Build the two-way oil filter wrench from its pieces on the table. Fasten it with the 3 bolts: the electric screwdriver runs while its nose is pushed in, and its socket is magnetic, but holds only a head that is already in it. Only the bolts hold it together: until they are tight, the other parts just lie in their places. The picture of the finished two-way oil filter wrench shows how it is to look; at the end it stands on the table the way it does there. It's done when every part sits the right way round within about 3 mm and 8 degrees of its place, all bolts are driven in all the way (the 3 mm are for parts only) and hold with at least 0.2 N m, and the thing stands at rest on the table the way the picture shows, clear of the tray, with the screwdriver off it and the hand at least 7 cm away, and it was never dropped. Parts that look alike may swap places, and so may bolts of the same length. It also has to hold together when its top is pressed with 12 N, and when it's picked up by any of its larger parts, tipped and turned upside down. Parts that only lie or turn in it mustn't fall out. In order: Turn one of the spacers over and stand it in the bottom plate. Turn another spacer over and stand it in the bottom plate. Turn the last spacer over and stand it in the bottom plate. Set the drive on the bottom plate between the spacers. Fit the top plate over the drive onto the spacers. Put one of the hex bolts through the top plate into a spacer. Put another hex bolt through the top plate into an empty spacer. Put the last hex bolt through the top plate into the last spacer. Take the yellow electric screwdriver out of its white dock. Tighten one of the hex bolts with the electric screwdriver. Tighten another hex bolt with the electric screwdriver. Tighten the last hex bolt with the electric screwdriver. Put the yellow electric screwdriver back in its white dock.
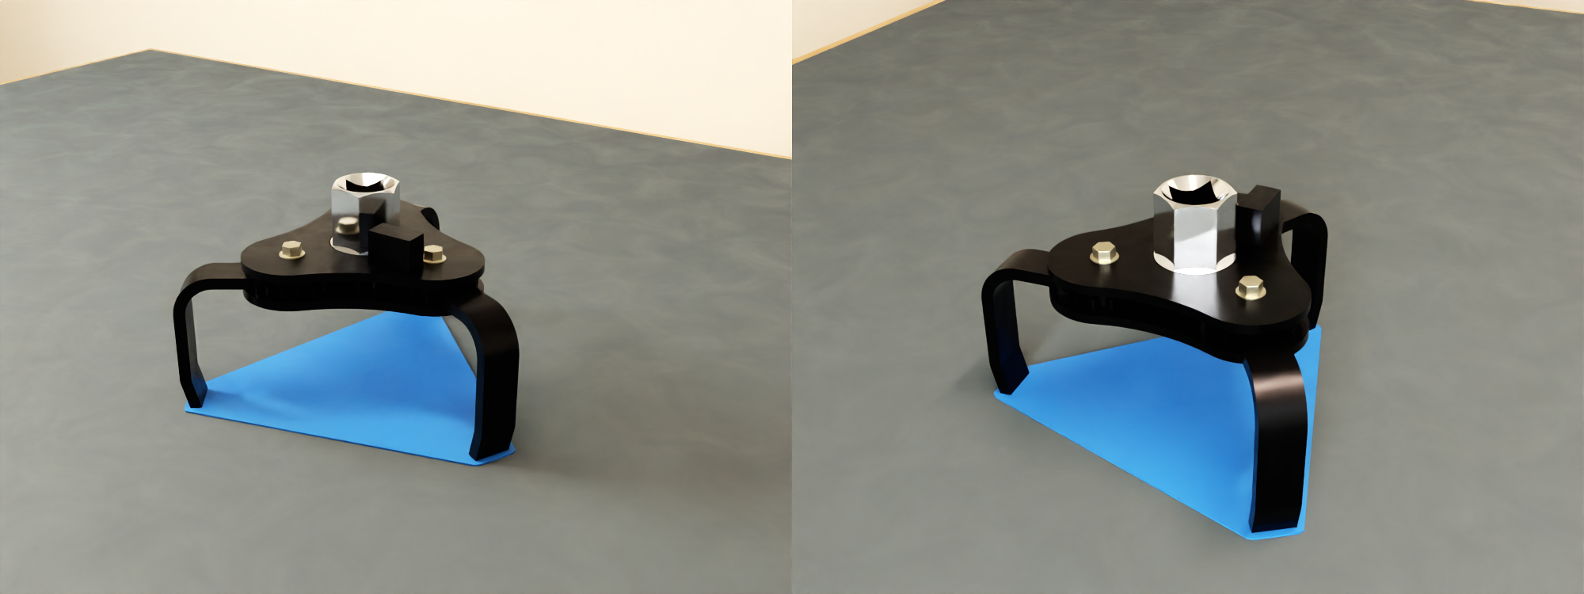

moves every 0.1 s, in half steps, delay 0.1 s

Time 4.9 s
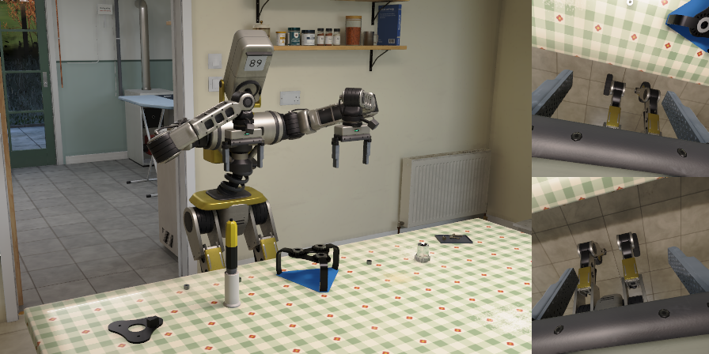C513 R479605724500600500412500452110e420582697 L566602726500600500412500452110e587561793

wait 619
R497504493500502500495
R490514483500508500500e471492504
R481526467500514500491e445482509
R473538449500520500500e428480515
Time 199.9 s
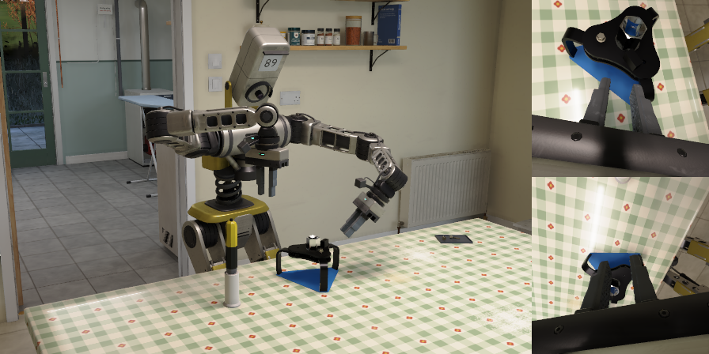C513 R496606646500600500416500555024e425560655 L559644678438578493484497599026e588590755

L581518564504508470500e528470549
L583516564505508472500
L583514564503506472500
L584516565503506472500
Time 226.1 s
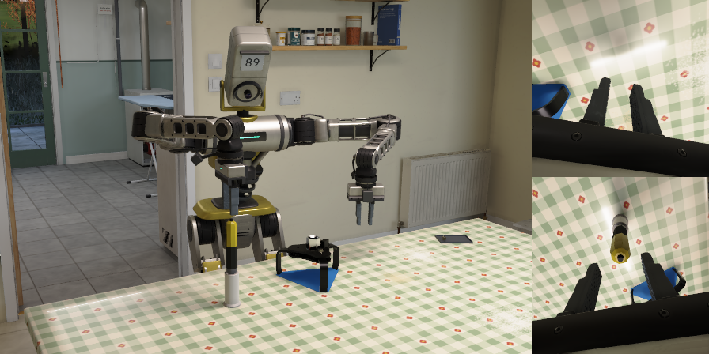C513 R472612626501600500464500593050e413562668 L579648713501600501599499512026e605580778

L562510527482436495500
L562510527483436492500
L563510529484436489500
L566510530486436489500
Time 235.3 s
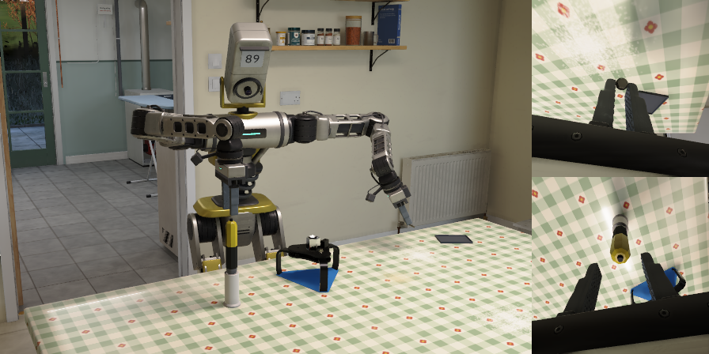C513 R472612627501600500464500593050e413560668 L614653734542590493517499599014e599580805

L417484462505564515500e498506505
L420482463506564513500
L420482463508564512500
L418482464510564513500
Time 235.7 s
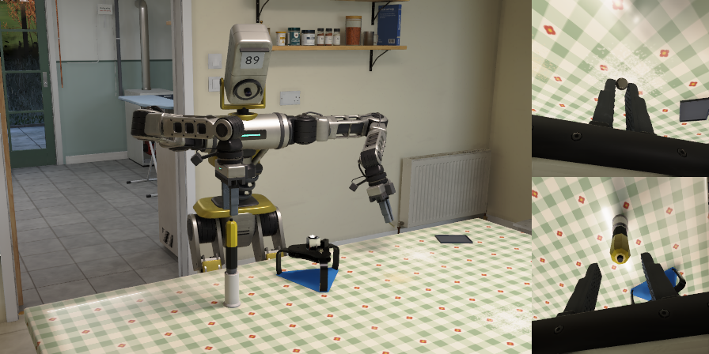C513 R472612627501600500464500593050e413561668 L596649725526595481562499579014e600581804

L417482467512564512500
L418482469511564510500
L418482469512564508500e517492440
L419482466513564505500
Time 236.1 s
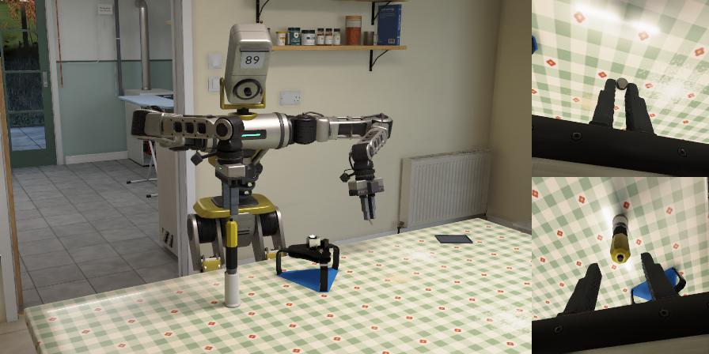C513 R472612627501600500464500593050e413560668 L577645718509598481592499540014e603580793

L422484467513564505500e514488415
L421484470515564504500
L423482469513564501500e503484398
Re503508501 L426484467514564498500
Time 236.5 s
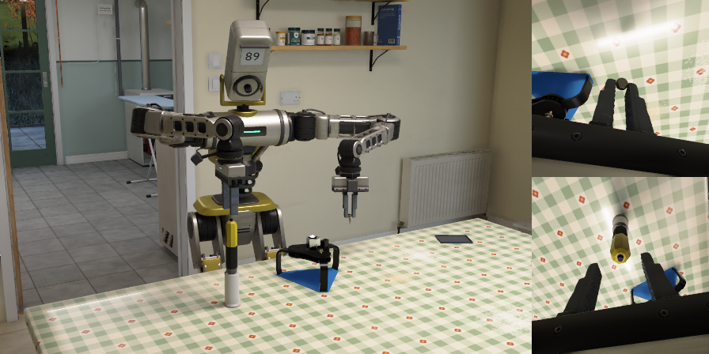C513 R472612627500600500464500593050e413559668 L560641711500599490600499491014e605578772

L431486463514564498500e483482389
Re503506501 L434488460514564496500
L436488454513564494500e464478389
L439492453512564492500
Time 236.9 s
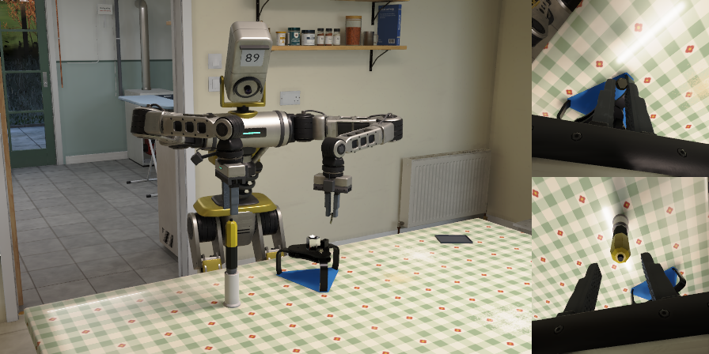C513 R472613627500600500464500593050e413561668 L545639703501600501583500445014e599575748

L443490447509564491500
L445496446509564490500
L449498440508564488500
L451498434507564486500
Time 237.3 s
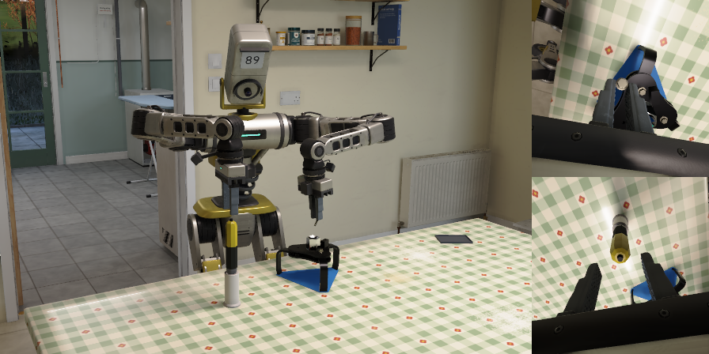C513 R472612626501600500464500593050e413561668 L533637690511599506547500412014e586572727

L450498432505564487500
L453500433503562488500
L460510445501552488500
L470520458500542491500
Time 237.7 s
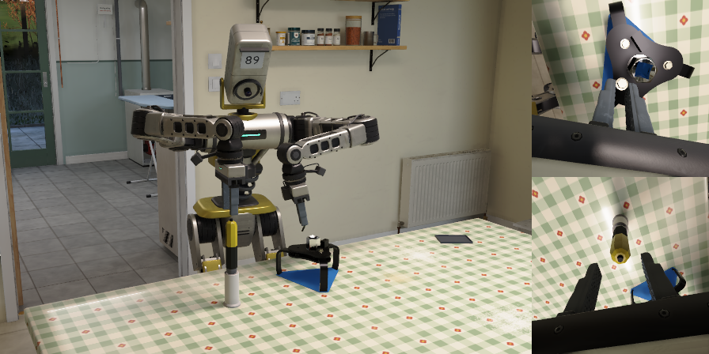C513 R472612626501600500464500593050e413561668 L523638676523597502504501400014e570572713

L482528475498524496500
L493530490
L499520498
L500506500500500500500
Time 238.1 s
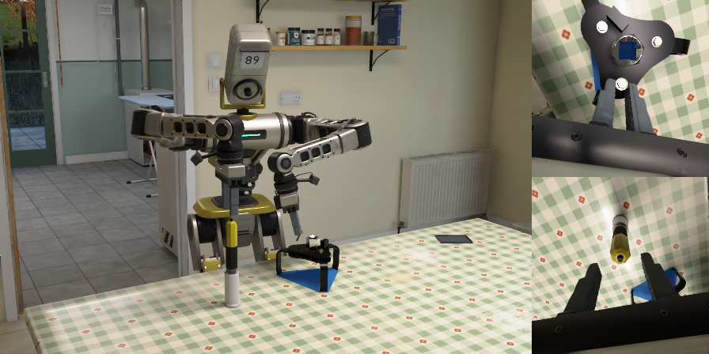C513 R472612626501600500464500593050e413561668 L520643673525597499494500400014e567575711

hold
hold
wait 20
L500504500
L502512499
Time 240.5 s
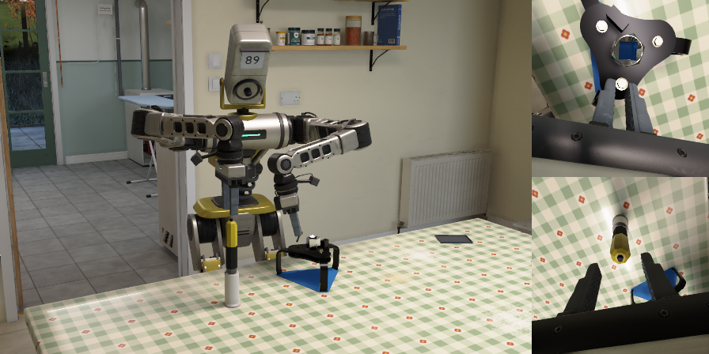C513 R472612626501600500464500593050e413561668 L520643673525597499493500400014e567575711

L504518500501500502500
L502518499
L500514500
L500510500
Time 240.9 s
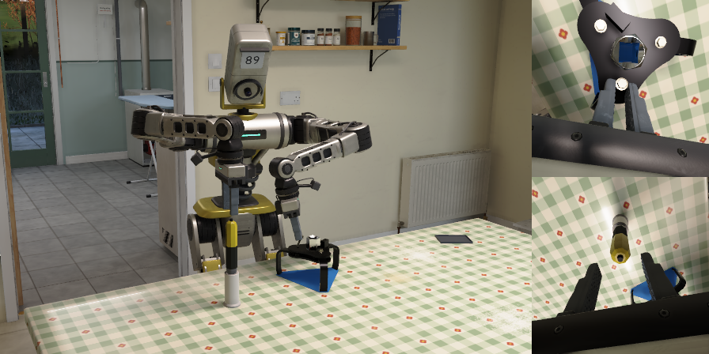C513 R472612626501600500464500593050e413561668 L521647673524597499493501400014e567577711

L500506500
L500504500
L500504500
L502504499
L502504499500500496500
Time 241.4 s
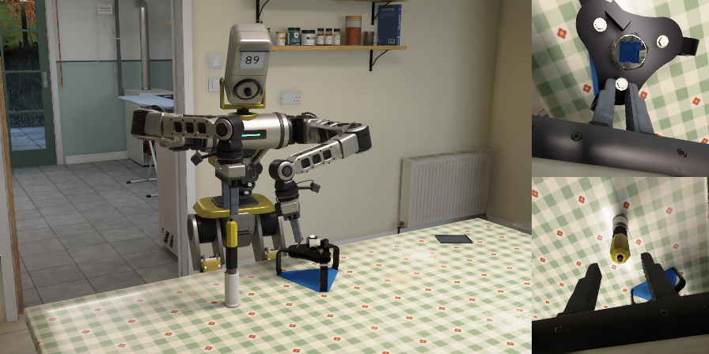C513 R472612627501600500464500593050e413561668 L521648673524597499493501400014e567577711

L502504499498500481500
L497502499497500469500e447486475
L496502500497500464500
L496502500497500464500
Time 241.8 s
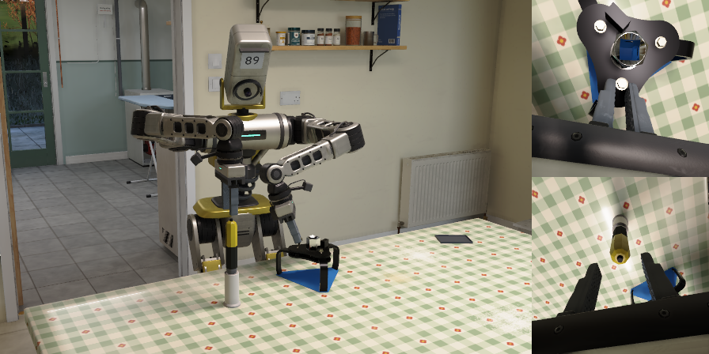C513 R472612627501600500464500593050e413561668 L520648673543590498493501400014e557576706

L496502500497500469500
L496502500498500475500
hold
L500502500500500496500
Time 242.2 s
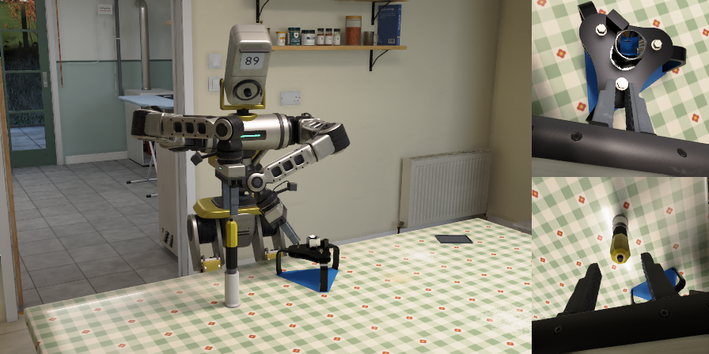C513 R472612626501600500464500593050e413561668 L519649673559581496494500400014e547576703

hold
hold
hold
L500504500
L500510500
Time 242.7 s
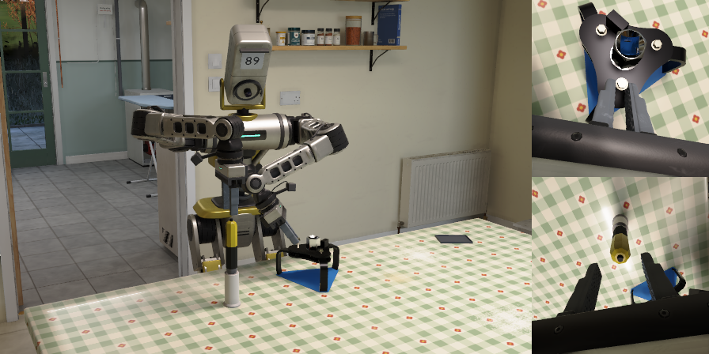C513 R472612626501600500464500593050e413561668 L519649673559581497494500400014e547577703

L500514500
L500512500500500500515
L500508500500500500505
hold
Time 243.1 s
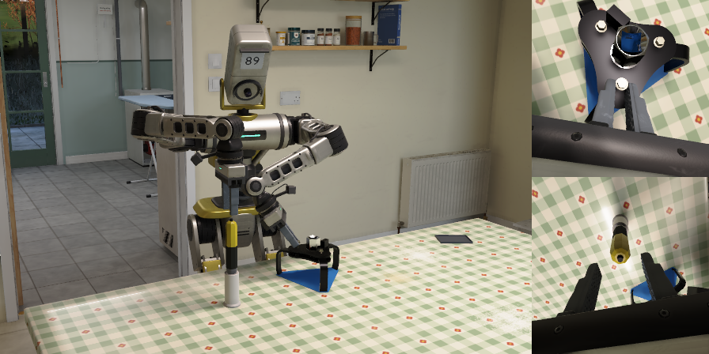C513 R472612626501600500464500593050e413561668 L519651673559581497494500400028e546578703

hold
hold
hold
hold
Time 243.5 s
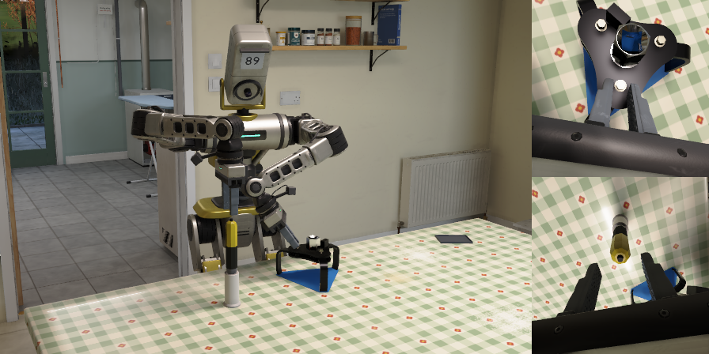C513 R472612626501600500464500593050e413561668 L519652673559581497494500400019e546578703

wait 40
R500506500501500502494
R502520499
R504536500500502500492
R503550501
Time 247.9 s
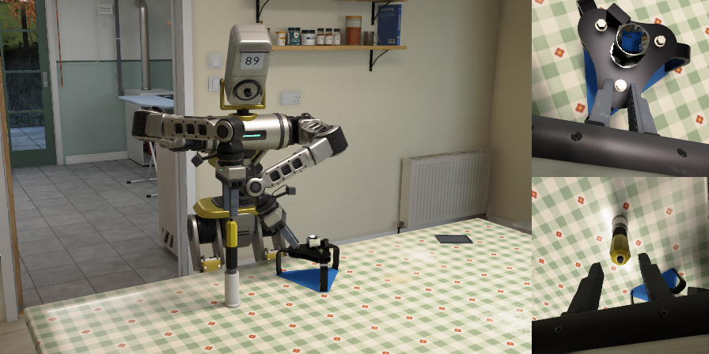C513 R473615626500600500465500594038e414563668 L519652673559581497494500400019e546578703

R502558499
R502558499
R502552499
R500544500
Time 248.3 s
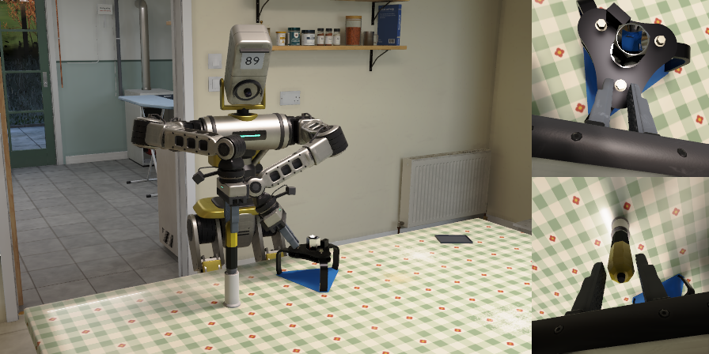C513 R473627626500600500465500594038e414568666 L519652673559581497494500400019e546578703

R500536500
R498530501
R500520500
hold
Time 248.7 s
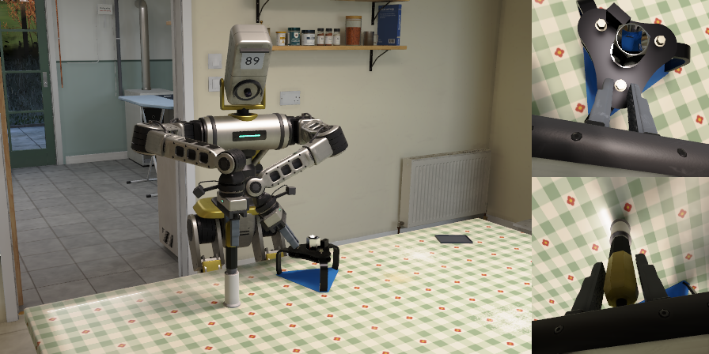C513 R473635626500600500465500594038e413571666 L519652673559581497494500400019e546578703

hold
R500500500500500500462
hold
hold
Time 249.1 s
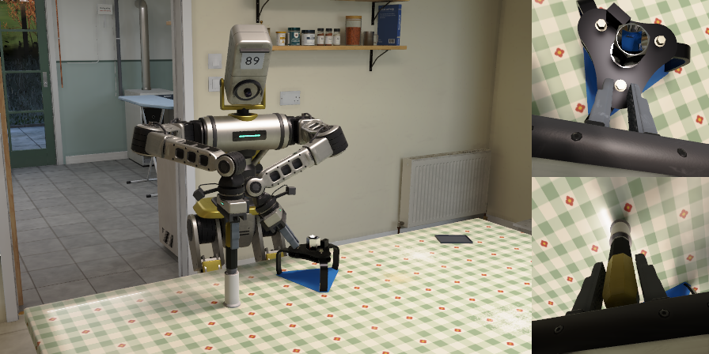C513 R473635627500600500465500594029e414572666 L519652673559581497494500400019e546578703

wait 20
R500498500 L500498500
R500488500 L497488499
R500472500 L494474501
R500450500 L500452504
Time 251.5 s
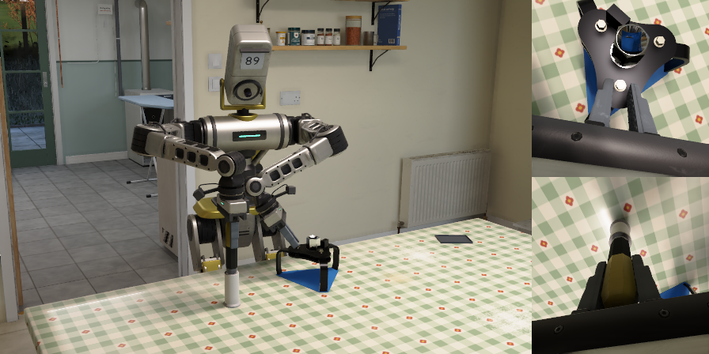C513 R473634626500600500465500594029e413570666 L519650673559581497494501400019e546576703

R502436499 L511436506e513440510
R502432499 L541442514
R501434502 L572460525
R501434502499498503500 L588470531501500502500
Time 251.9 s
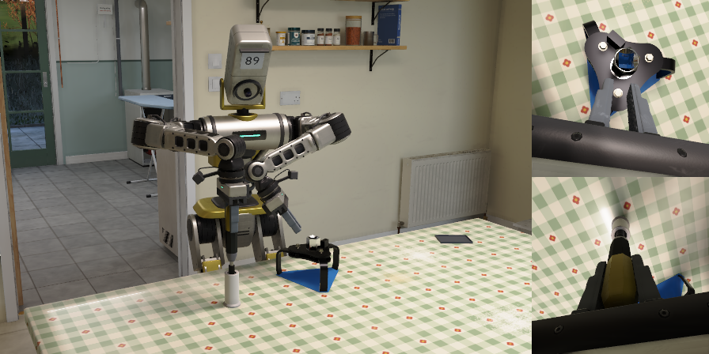C513 R473621626500600500465500594029e414565667 L525638675559581496494500400019e555566707

R501432502499496503500 L591472532
R513440514498478501500 L591472532e576468552
R528452533498456501500e514472507 L591474532
R548466553499442503500 L592472534
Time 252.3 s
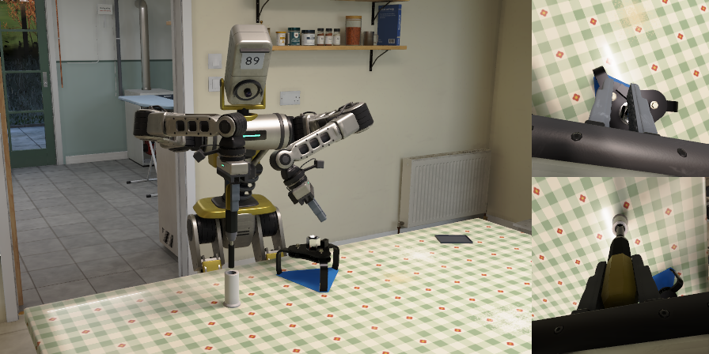C513 R475608629499600499454500589029e416559669 L545632682558581496493500400019e573559718

R561480567497438503500 L593472533
R566490574497438503500 L593472531
R566490574497438503500 L590472530
R567490575498438501500 L590472530
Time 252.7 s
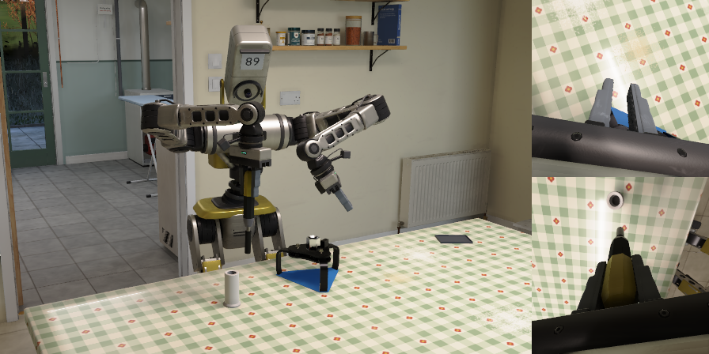C513 R488604643497600496419500558029e423556669 L565626689558581496493500400019e588556735

R567490575498438501500 L591472532e547494582
R566492574496438502500 L590470530
R568490575496438500500 L590470530
R568492575496440500500 L590470530
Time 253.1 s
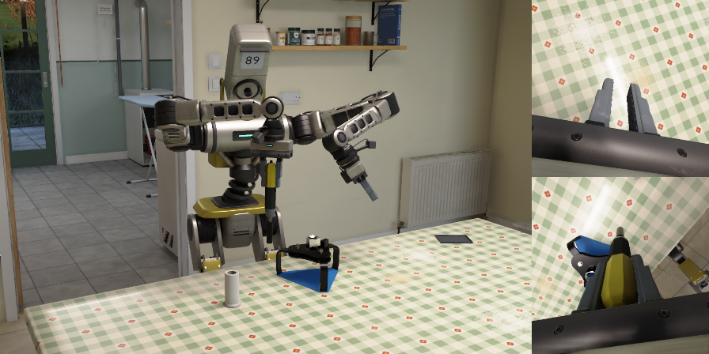C513 R503602660499600493401500514029e433554670 L585619696558581496493500400019e598557754

R568490575497440499500 L590470530
R556500562497448499500 L590470530
R543514547497460499500 L589470533
R525522526499476498500 L589470533
